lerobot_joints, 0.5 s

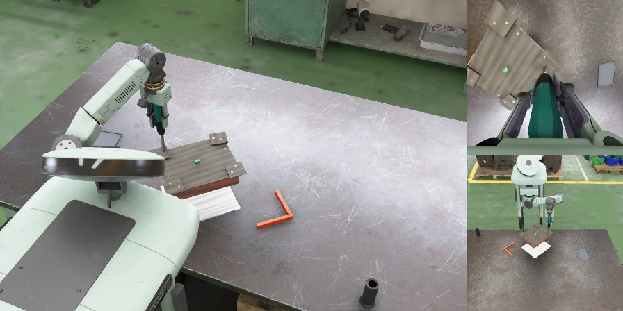R joints -71 110 65 87 70 114 159, 673 198 326, 1 0 -100, 8 100 0, 27. Torso joints 616. Base. Camera -470 -560 1448, 67 29 -69, 39 -92 -1
{"j1.pos": -70.8, "j2.pos": 109.7, "j3.pos": 64.6, "j4.pos": 87.2, "j5.pos": 70.1, "j6.pos": 114.4, "j7.pos": 159.2, "grip.pos": 22, "t1.pos": 616.3, "forward.pos": 0.0, "left.pos": 0.0, "turn_left.pos": 0.0}

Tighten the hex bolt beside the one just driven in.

{"j1.pos": -71.1, "j2.pos": 109.0, "j3.pos": 64.9, "j4.pos": 88.1, "j5.pos": 70.5, "j6.pos": 113.8, "j7.pos": 159.1, "grip.pos": 0, "t1.pos": 616.3, "forward.pos": 0.0, "left.pos": 0.0, "turn_left.pos": 0.0}
